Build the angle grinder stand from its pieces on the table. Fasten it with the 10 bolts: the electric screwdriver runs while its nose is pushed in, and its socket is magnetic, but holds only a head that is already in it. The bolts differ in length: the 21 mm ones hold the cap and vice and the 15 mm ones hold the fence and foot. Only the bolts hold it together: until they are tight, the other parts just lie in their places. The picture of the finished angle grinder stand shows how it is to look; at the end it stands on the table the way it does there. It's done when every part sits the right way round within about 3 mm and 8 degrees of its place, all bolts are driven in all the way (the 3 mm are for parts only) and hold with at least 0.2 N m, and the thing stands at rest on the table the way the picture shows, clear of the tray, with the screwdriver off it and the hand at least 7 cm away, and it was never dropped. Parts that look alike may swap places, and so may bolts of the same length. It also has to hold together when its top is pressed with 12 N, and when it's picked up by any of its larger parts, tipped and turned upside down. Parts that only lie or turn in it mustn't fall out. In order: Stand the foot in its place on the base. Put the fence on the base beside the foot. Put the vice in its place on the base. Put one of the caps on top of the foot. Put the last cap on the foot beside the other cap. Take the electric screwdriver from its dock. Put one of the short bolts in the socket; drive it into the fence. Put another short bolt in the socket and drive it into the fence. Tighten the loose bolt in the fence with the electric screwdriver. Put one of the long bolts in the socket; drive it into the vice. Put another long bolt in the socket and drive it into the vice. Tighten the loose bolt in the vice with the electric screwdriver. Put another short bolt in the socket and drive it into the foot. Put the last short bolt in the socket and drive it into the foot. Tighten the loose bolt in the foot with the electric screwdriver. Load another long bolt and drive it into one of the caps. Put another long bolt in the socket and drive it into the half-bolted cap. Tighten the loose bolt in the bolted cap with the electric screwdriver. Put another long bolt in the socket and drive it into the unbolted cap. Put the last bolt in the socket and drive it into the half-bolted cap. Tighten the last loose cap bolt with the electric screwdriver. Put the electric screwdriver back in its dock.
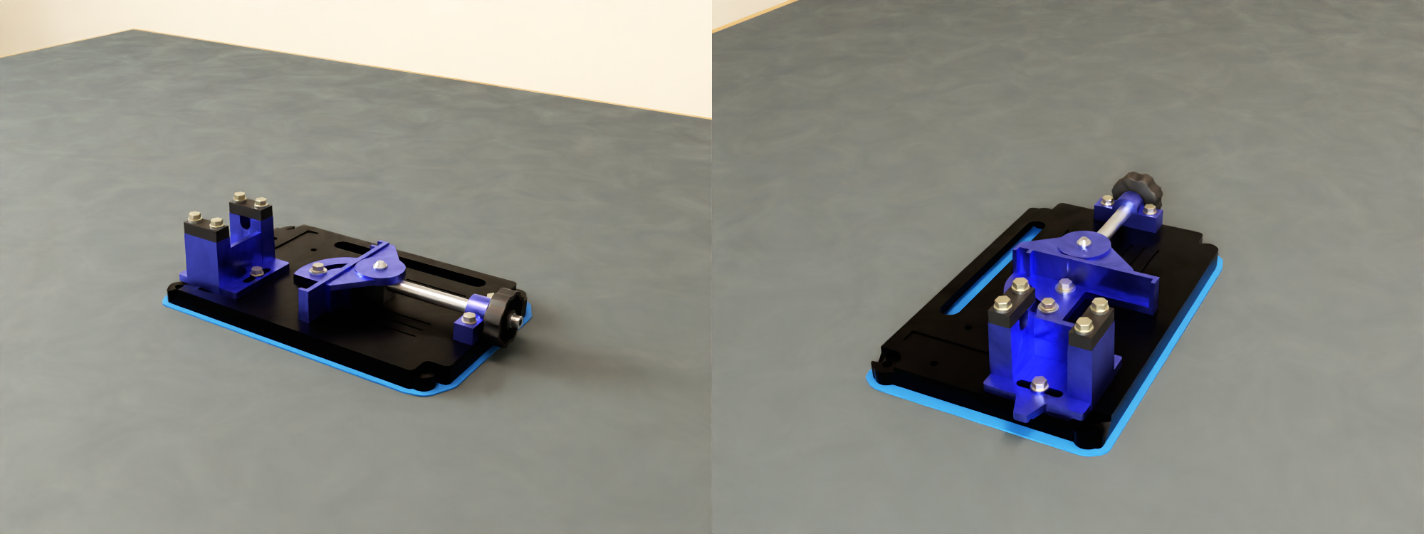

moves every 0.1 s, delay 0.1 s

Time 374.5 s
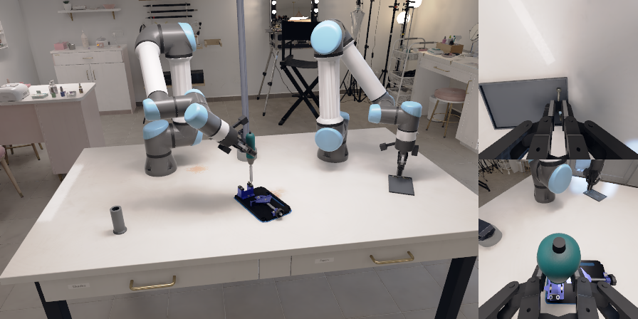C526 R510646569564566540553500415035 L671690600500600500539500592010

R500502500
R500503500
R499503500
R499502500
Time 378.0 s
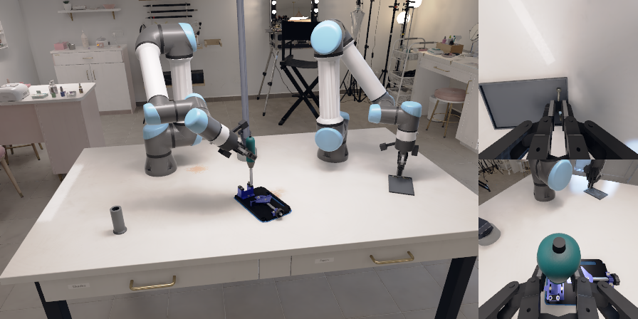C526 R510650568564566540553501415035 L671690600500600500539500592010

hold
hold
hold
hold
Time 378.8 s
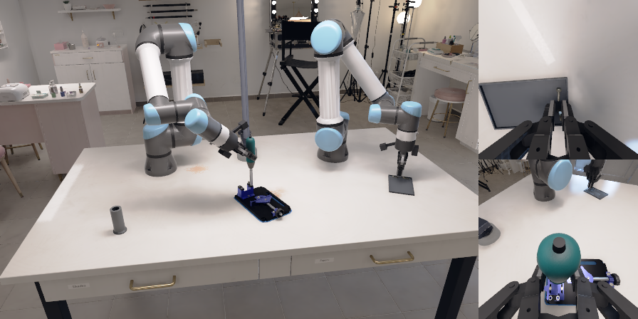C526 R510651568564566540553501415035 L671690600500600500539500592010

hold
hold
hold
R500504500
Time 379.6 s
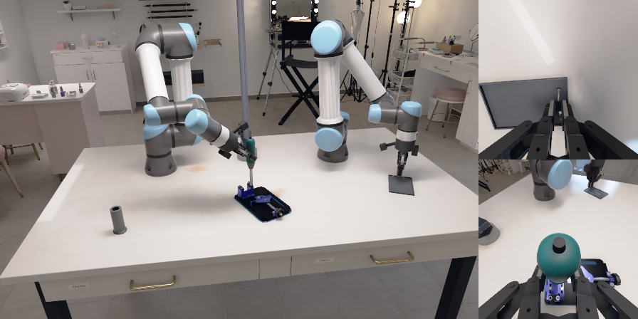C526 R510651568564566540553501415035 L671690600500600500539500592010

hold
hold
hold
hold
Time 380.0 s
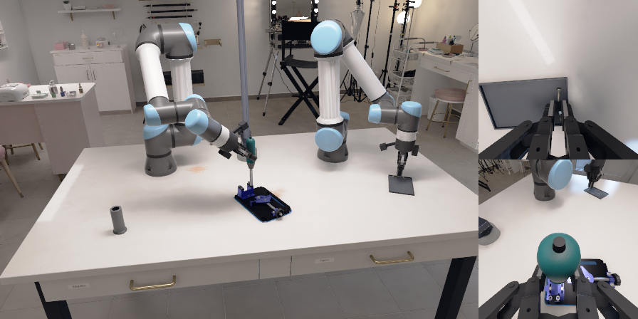C526 R510651568564566540553501415035 L671690600500600500539500592010

hold
R500501500
R499497501
R499492501
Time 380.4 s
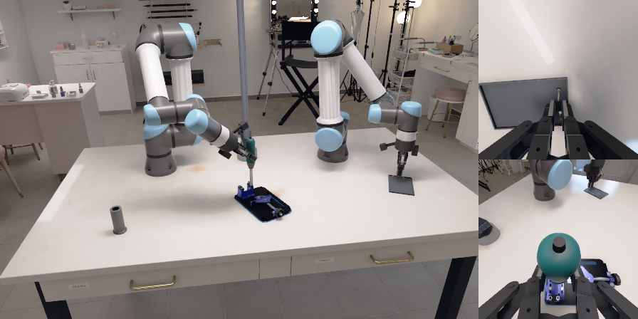C526 R510650568564566540553501415035 L671690600500600500539500592010

R498487503
R497485506
R494490510
R494497511
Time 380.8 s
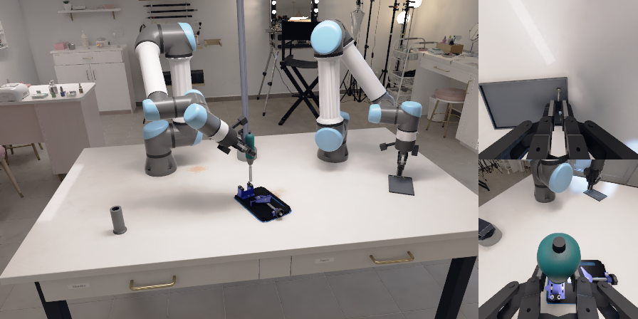C526 R509646570564566539553500415035 L671690600500600500539500592010

R497502506
R499503502
hold
hold
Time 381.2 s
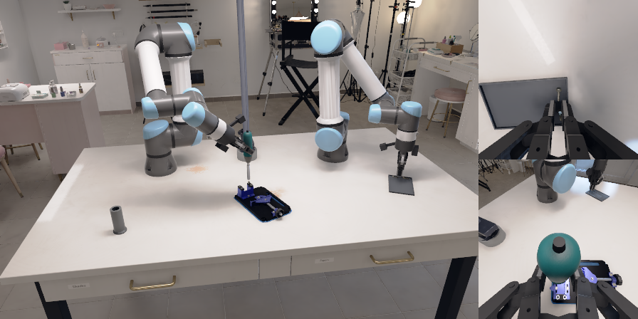C526 R507647573564566540553500415035 L671690600500600500539500592010

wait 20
R500501500
R500502500
R500503500
R500504499
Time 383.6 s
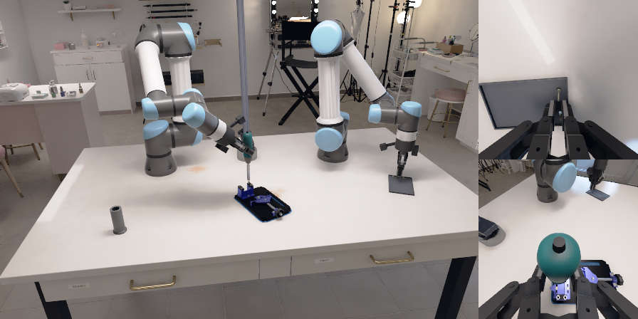C526 R507647573564566540553500415035 L671690600500600500539500592010

R500504500
R500504500
R500504500
R499504500
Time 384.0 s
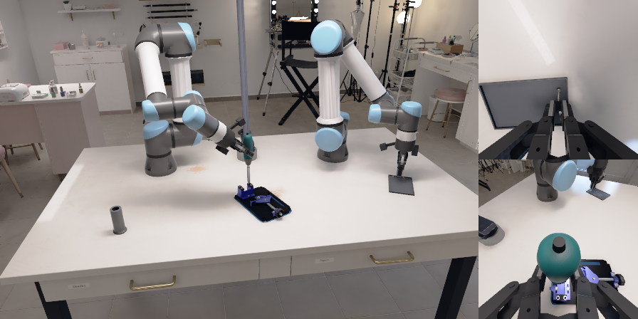C526 R507649573564566540553500415035 L671690600500600500539500592010

R500504500
R500503500
hold
R500502500
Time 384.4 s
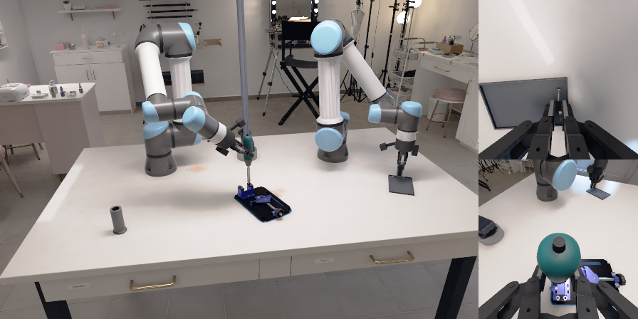C526 R507650573564566540553500415035 L671690600500600500539500592010

R500503500
hold
R499503500
hold
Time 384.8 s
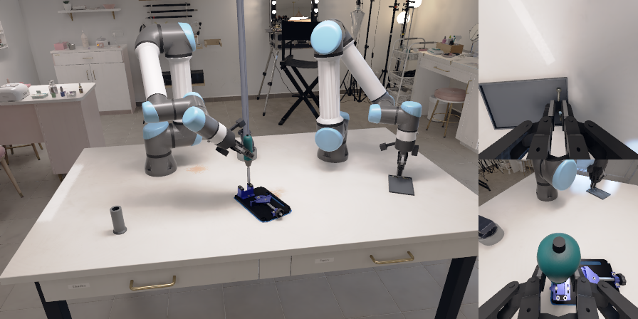C526 R507650572564566540553500415035 L671690600500600500539500592010

R500503500
R500503500
hold
R500503500
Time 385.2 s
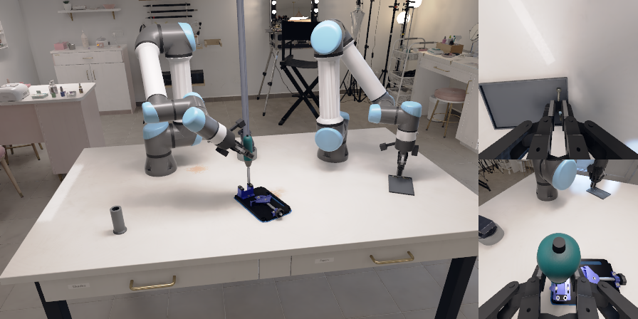C526 R507651572564566540553500415035 L671690600500600500539500592010

R500503500
hold
R500503500
R500503501
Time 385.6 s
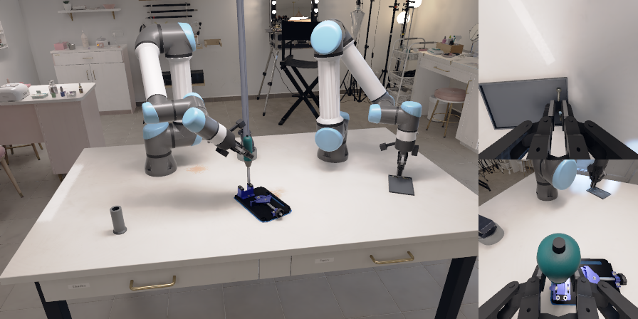C526 R507651572564566540553500415035 L671690600500600500539500592010

R500503501
hold
R500503500
hold
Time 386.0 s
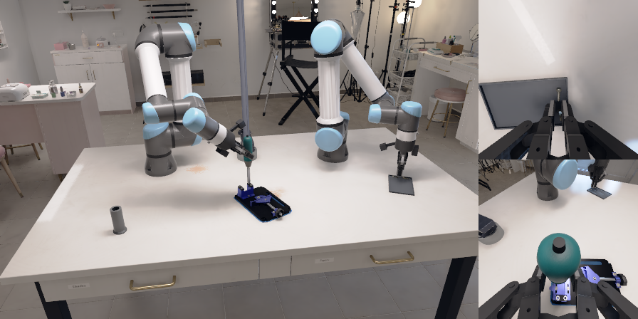C526 R507651573564566540553500415035 L671690600500600500539500592010

hold
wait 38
L500500500500500500503
L500500500501500500503
L499501500502499499497
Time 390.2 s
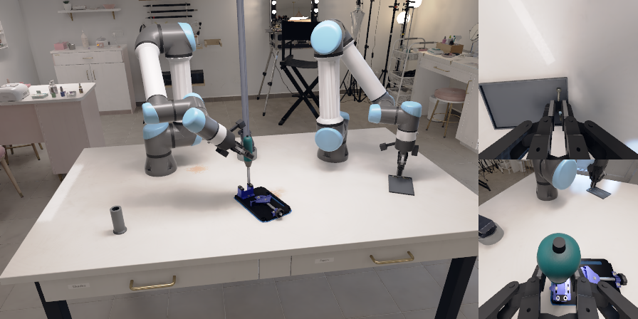C526 R507651572564566540553500415035 L671690600500600500539500592013

L498502501503498498500
L497502501505497498500
L497503501505497498500
L497503501504498498500
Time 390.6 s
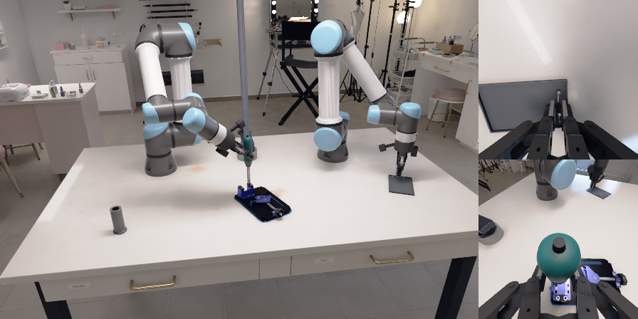C526 R507651572564566540553500415035 L670690600502600506536494593009

L498504501503498498500
L498504501
L499504501501500500500
L500503500
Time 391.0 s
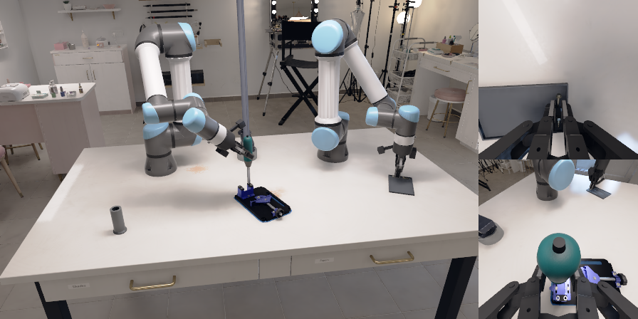C526 R507651572564566540553500415035 L669692601504599509534490594009

L500503500
L500504501
R500499500500500500500 L500500500
hold
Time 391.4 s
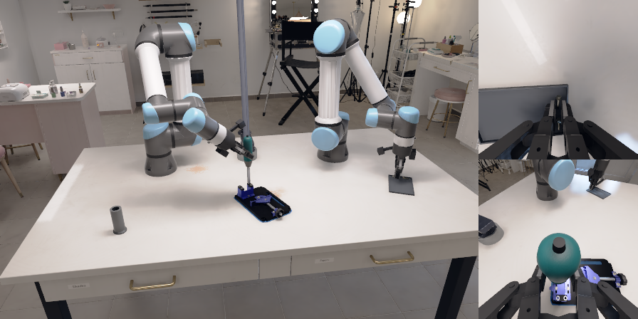C526 R507651572564566540553500415035 L669693601504599510534490593009

hold
R500502500
hold
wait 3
L499501500499500501500
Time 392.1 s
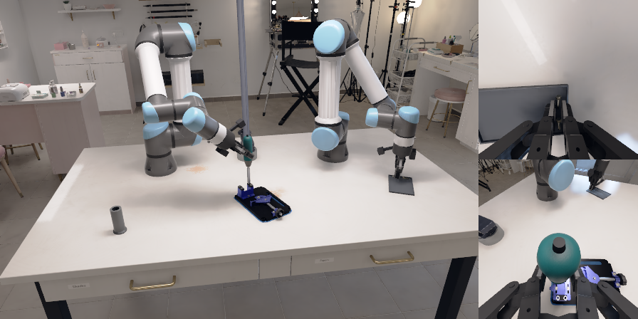C526 R507650572564566540553500415035 L669693601504599510534490593009

L499501500497499501500
L499502499496499501500
L499502498496499502500
L498501498495499502500
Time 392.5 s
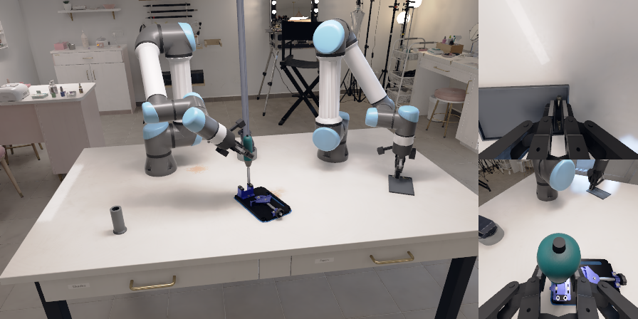C526 R507650572564566540553500415035 L669693601502600505533495594009

L498501498495499502500
hold
L500500499498499501500
L500501500
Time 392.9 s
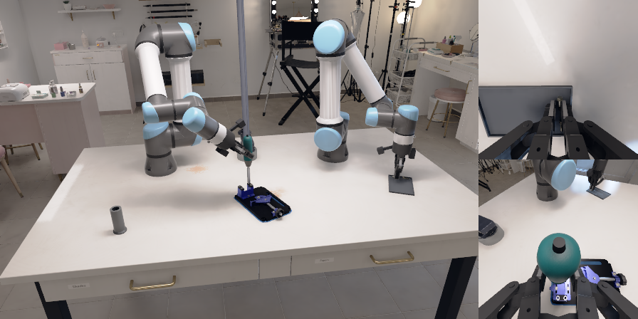C526 R507650572564566540553500415035 L668693600500600500532500595009

L500501500500500500500
hold
hold
hold
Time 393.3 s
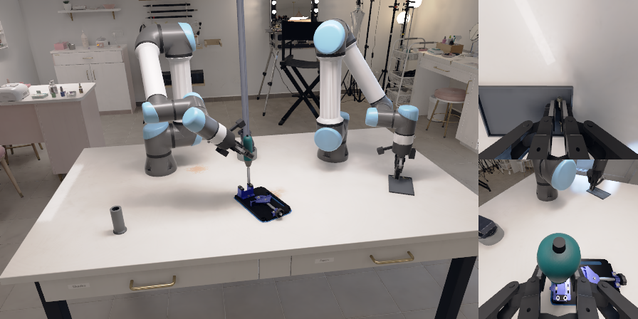C526 R507650572564566540553500415035 L668693600500600500532500595009

hold
L500500500500500500491
hold
hold
hold
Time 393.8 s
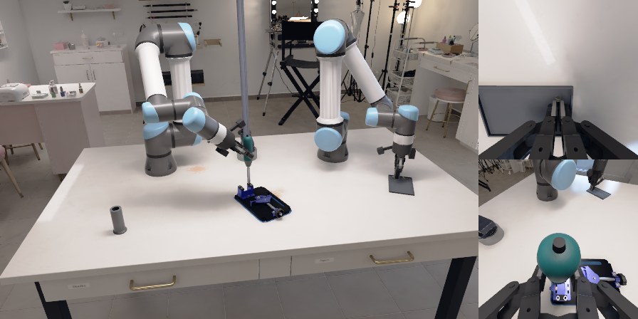C526 R507650572564566540553500415035 L668693600500600500532500595003

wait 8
L500499500
L500496500
L499491499
L494487498501500502500
L488484495502500504500
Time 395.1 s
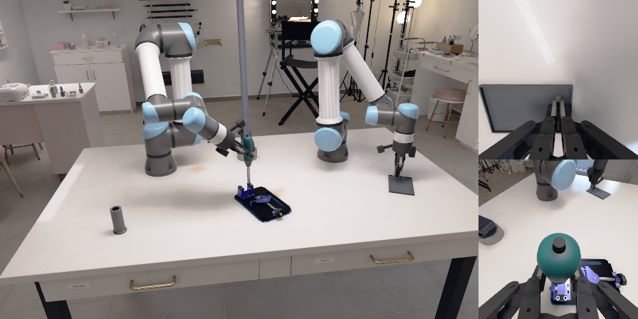C526 R507650572564566540553500415035 L667690599499600500532500595003

L480485490503500507500
L472488485504501511500
L463491482505501514500
L457493480506501516500
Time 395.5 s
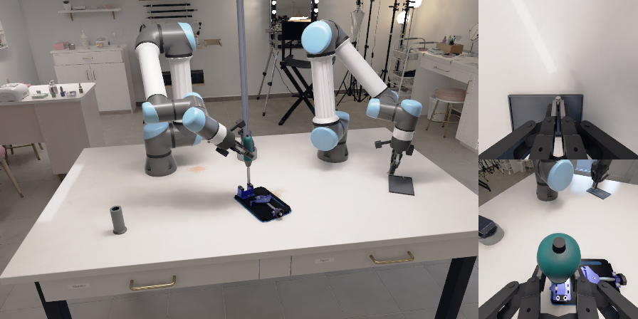C526 R507650572564566540553500415035 L658685594488599505533500594003

L455495479507501516500
L455496477507500516500
L456496477506500516500
L455497477506500517500
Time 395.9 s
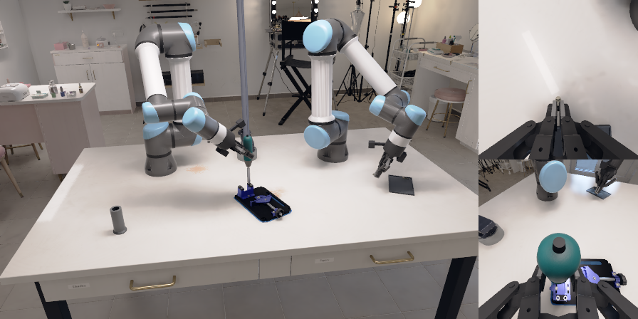C526 R507650572564566540553500415035 L639683584467593514534498594003

R500500500 L455497478506500517500
R500496500 L455496478506500517500
R500490499 L455494478506500517500
R502483497 L455494478506500517500
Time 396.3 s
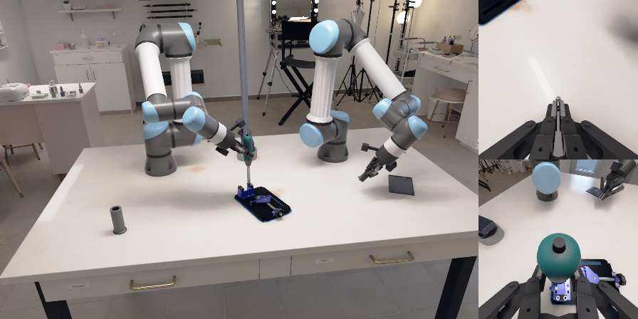C526 R507649572564566540553500415035 L618681573444580523535498593003

R508478492 L456494478506500517500
R516477486 L456495477506500517500
R525480478 L457495477506500517500
R531484472 L457495478507500517500
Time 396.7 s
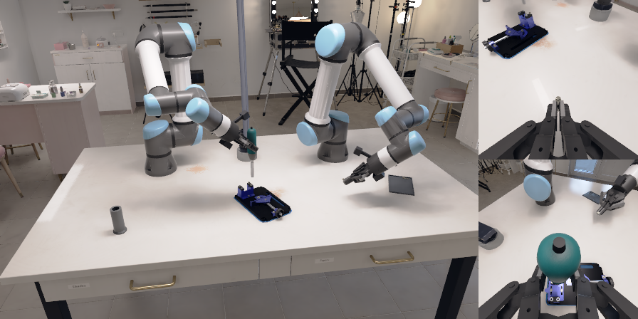C526 R513641568564566540553500415035 L602678564430565529537498593003

R533486469 L457496478507500516500
R533486468 L455496477506500516500
R534486467 L455496476506500517500
R534486468 L457496477507499517500
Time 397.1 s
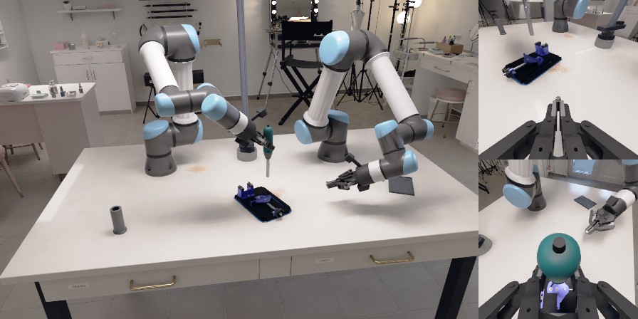C526 R527635555563566540553501415035 L583676554418545535539499592003

R533487468 L456497478507499517500
R530488471 L457497479506500516500
R527493477 L460498483506500514500
R522498486 L465498488505499511500
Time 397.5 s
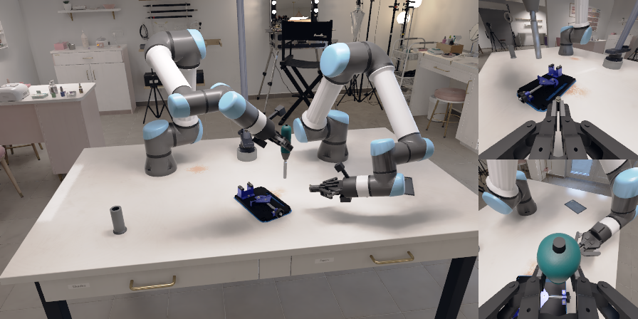C526 R542630543563566540553501415035 L565674544411523539540500592003

R516503495 L472500495503499507500
R511506501 L480501500501499504500
R508507503 L487501502
R506506503 L494501501
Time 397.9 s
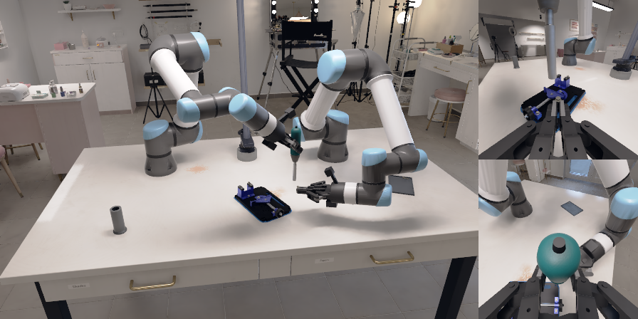C526 R549632542564566540553500415035 L554674542409513539539500592003

R504505503 L497501501500500500500
R502504502
L500500500
hold
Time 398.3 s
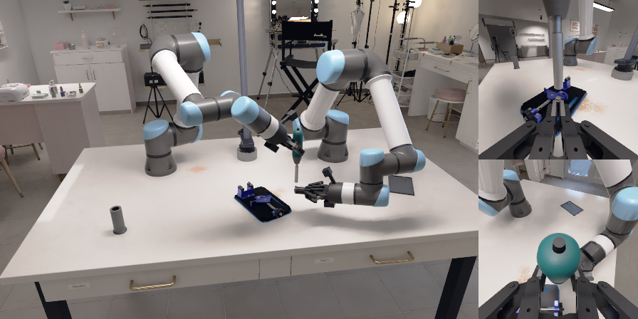C526 R550634543564566540553500415035 L553674542409513539539500592003

hold
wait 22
R500501500
R500504500
R499507500
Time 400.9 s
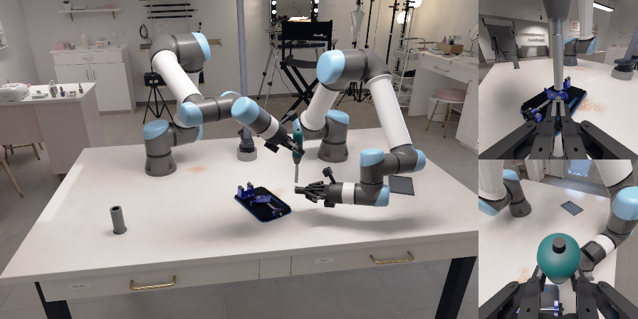C526 R550635543564566540553500415035 L553674542409513539539500592003

R499508499
R500507499
R500505500
R500504500
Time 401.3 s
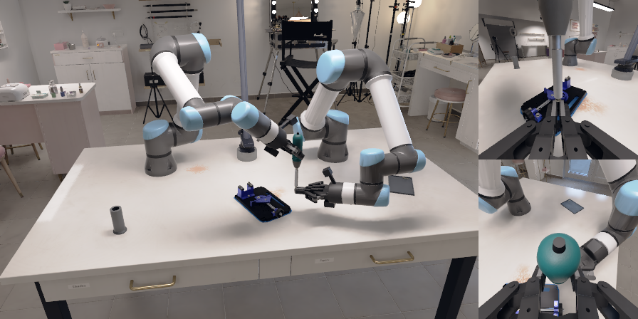C526 R550638543564566540553500415035 L553674542409513539539500592003

R500504500
R500504500
R500503500
R500504500
